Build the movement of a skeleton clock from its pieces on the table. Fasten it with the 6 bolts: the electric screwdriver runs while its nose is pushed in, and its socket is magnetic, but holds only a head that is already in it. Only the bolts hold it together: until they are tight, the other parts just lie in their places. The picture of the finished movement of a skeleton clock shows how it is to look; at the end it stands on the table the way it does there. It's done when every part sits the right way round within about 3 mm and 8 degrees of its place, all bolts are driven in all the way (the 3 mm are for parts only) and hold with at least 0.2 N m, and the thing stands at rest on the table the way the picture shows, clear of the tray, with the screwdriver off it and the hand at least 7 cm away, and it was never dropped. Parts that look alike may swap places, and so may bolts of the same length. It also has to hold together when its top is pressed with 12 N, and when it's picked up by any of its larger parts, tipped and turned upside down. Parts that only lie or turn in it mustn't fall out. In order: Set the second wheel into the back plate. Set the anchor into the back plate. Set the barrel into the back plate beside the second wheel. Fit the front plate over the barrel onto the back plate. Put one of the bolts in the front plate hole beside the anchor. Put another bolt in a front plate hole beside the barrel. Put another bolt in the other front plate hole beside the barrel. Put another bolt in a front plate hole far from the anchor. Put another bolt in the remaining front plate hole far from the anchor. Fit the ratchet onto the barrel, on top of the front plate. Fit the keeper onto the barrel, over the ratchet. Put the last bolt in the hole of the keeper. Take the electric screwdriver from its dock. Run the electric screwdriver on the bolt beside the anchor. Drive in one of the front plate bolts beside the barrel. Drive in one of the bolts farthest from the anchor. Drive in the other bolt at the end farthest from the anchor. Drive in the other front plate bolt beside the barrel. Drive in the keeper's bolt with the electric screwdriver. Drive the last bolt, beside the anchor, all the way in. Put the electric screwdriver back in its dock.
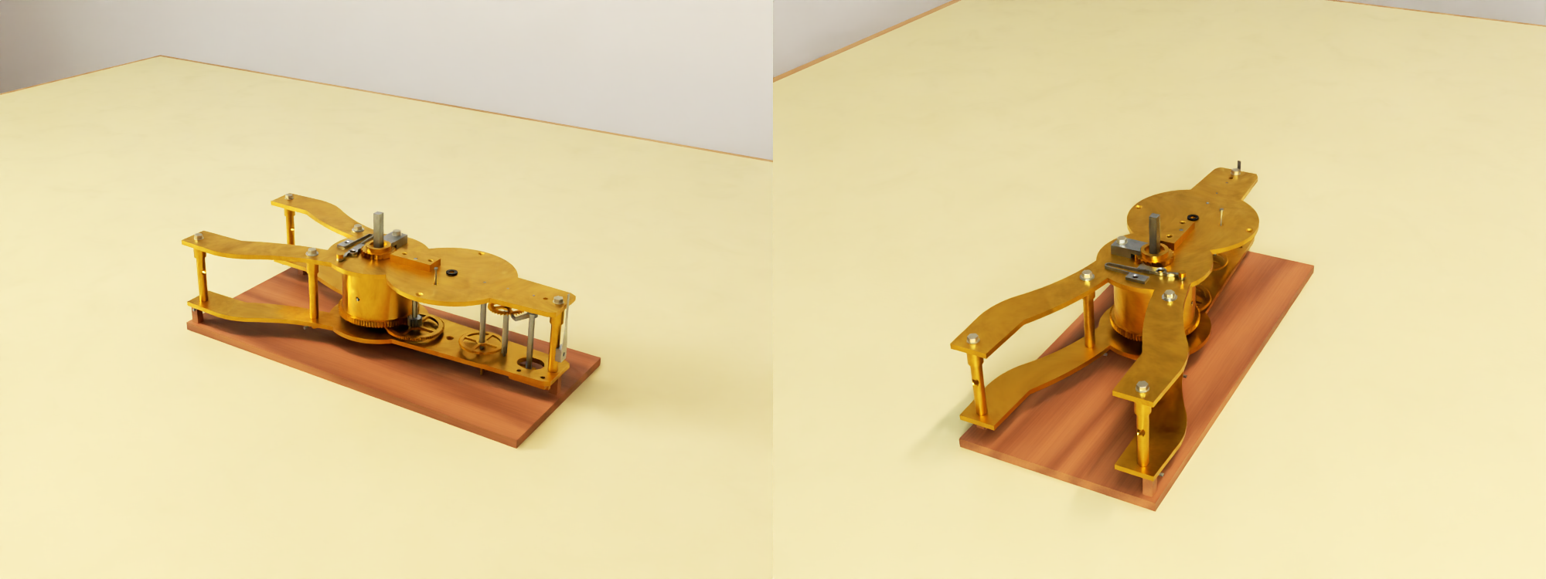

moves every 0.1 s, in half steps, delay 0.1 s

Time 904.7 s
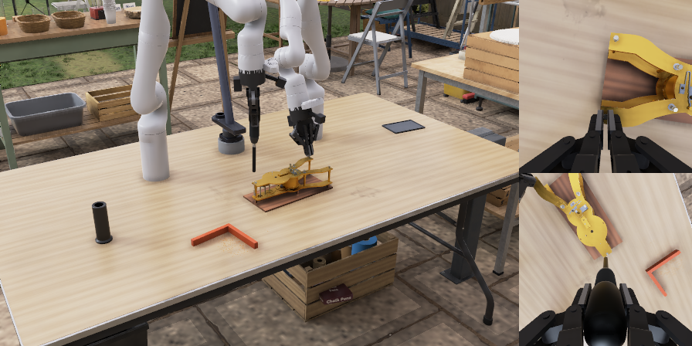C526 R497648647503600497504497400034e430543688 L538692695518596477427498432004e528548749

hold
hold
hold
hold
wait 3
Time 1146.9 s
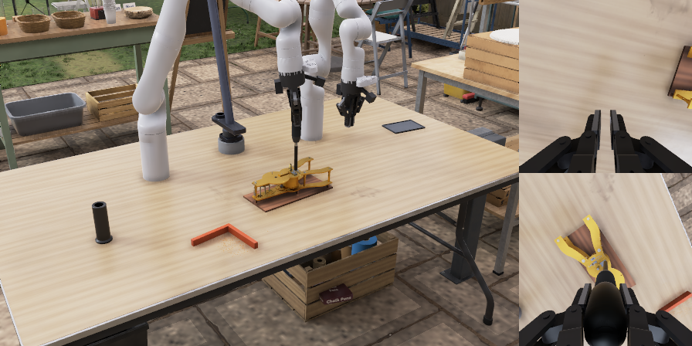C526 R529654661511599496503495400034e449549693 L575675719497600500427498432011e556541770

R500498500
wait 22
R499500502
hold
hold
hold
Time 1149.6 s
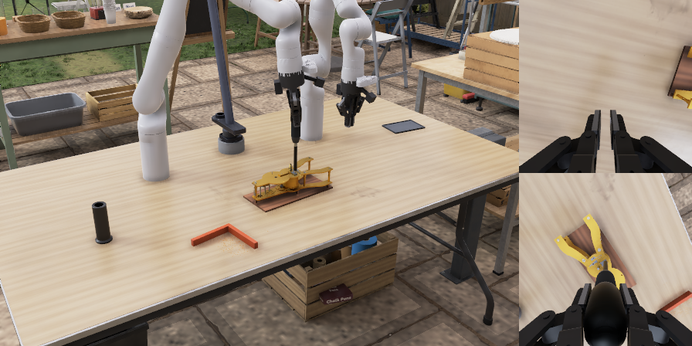C526 R529654662512599496503495400034e449549694 L575675719497600500427498432011e556541770

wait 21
R500500500
R500502500
hold
R500502500
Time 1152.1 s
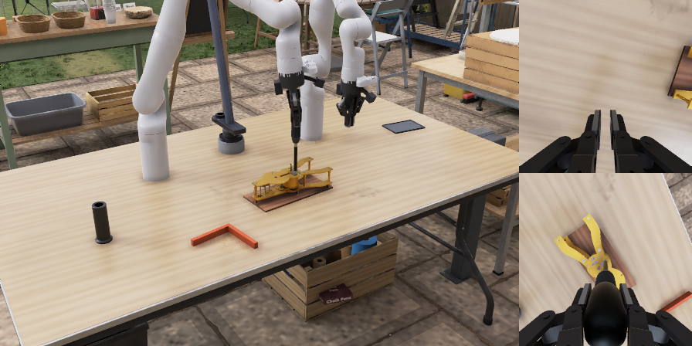C526 R529655662512599496503495400034e449549694 L575675719497600500427498432011e556541770

hold
R499502502
R497502501
hold
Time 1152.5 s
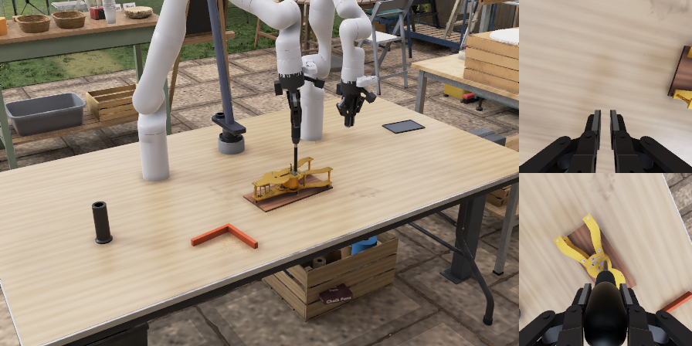C526 R529655662512599496503495400034e449549694 L575675719497600500427498432011e556541770

R498504499
hold
hold
hold
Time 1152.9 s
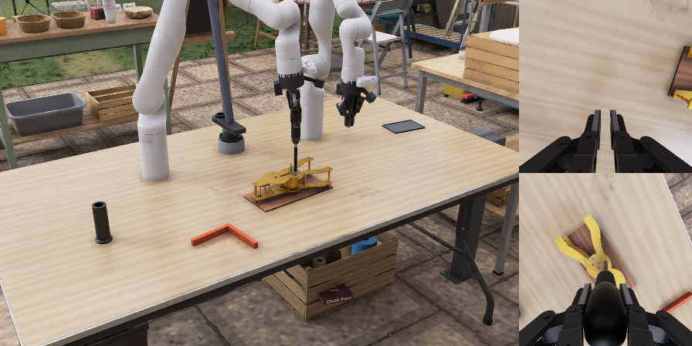C526 R529655662512599496503495400034e449549694 L575675719497600500427498432011e556541770

hold
hold
hold
hold
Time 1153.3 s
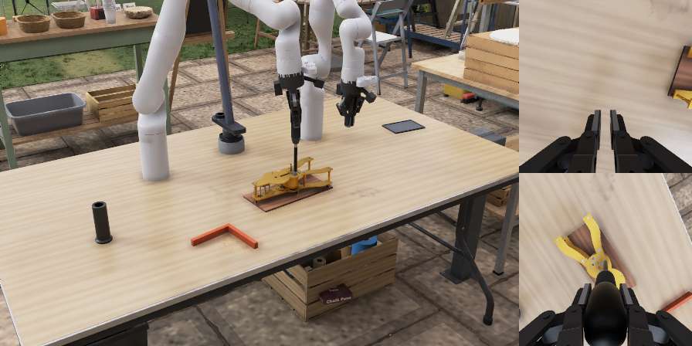C526 R529655662512599496503495400034e449549694 L575675719497600500427498432011e556541770

hold
hold
hold
R502500501
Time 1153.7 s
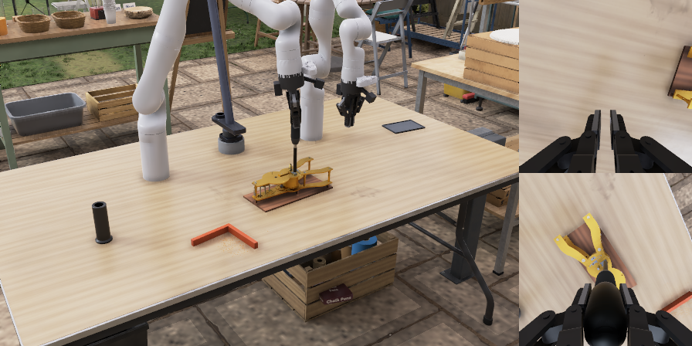C526 R529655662511599496503495400034e449549694 L575675719497600500427498432011e556541770

hold
hold
R500500500
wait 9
R500498500
hold
R500496500
hold
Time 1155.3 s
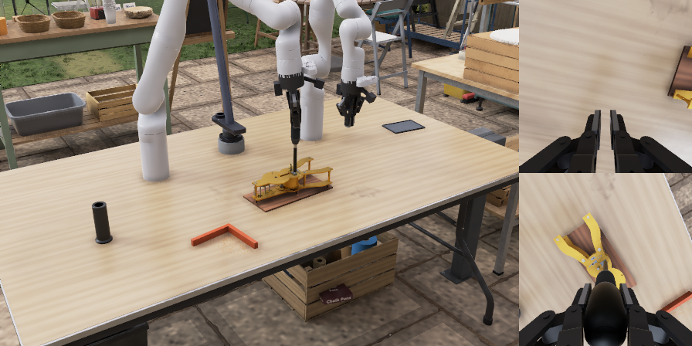C526 R529655662511599496503495400034e449549694 L575675719497600500427498432011e556541770

hold
R500496500
hold
hold
hold
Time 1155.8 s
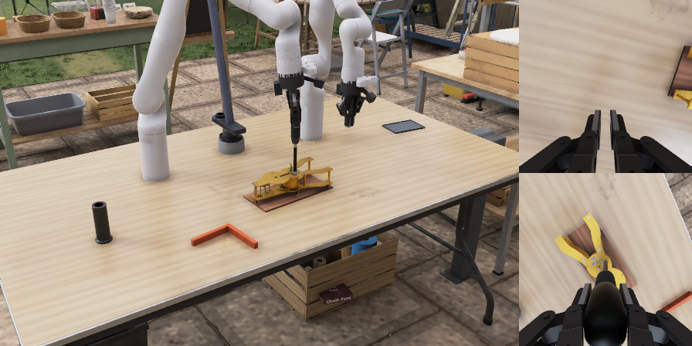C526 R529655662512599496503495400034e449549694 L575675719497600500427498432011e556541770

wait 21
R502496501
hold
R502494501
hold
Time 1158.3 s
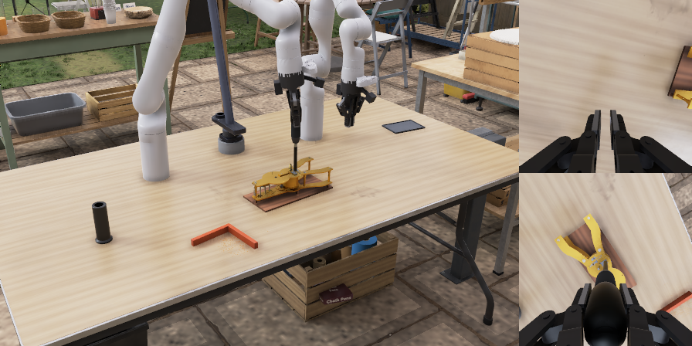C526 R529655662511599496503495400034e449549694 L575675719497600500427498432011e556541770

hold
R501498498
hold
hold
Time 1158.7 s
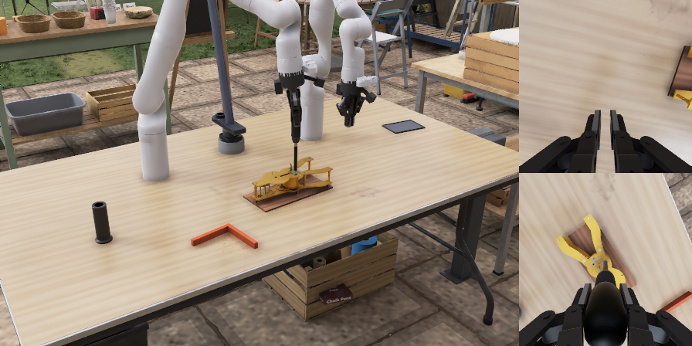C526 R529654662512599496503495400034e449549694 L575675719497600500427498432011e556541770

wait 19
R500500500
hold
R499502502
hold
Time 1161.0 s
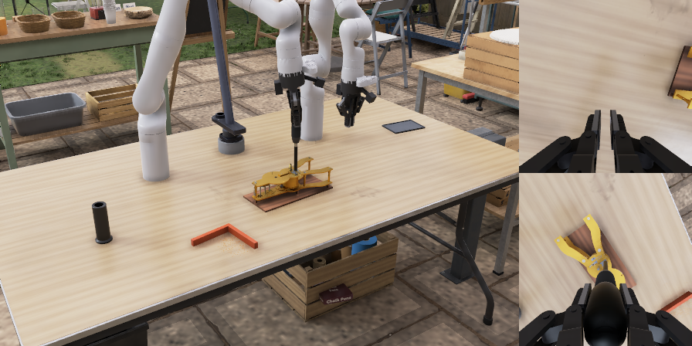C526 R529654662512599496503495400034e449549694 L575675719497600500427498432011e556541770

R500502500
hold
R498502499
R496502498
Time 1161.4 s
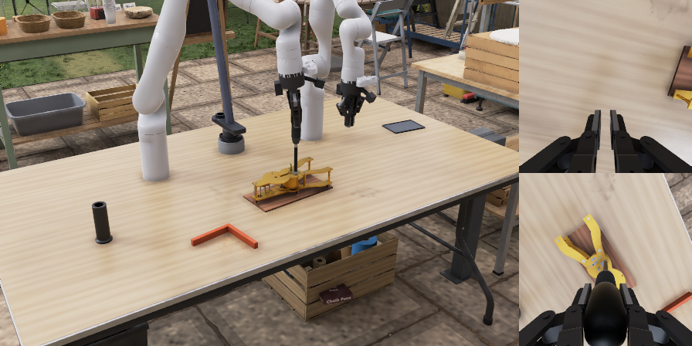C526 R529655662512599496503495400034e449549694 L575675719497600500427498432011e556541770

hold
hold
R497502501
hold
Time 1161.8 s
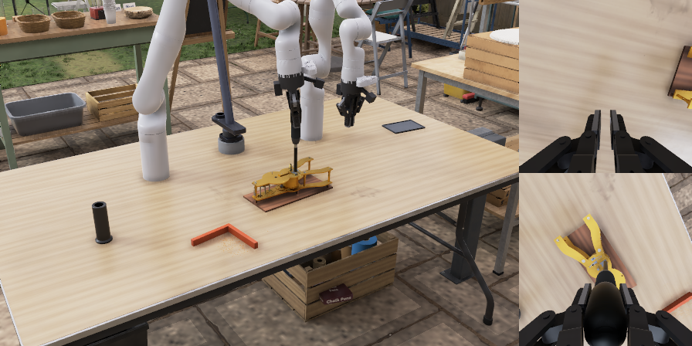C526 R529655662512599496503496400034e449549693 L575675719497600500427498432011e556541770

hold
hold
hold
hold
